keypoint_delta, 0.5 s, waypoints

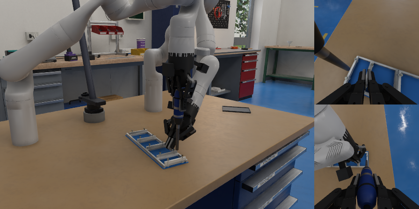R 69 199 765, -1 100 0, 48 1 -88, 31. L 50 351 810, -44 75 -50, -75 0 66, 4. Camera 408, 0 26 96, 100 -1 0

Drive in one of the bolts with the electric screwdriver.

R514512507517500472487499526 L500500500497500503504500497
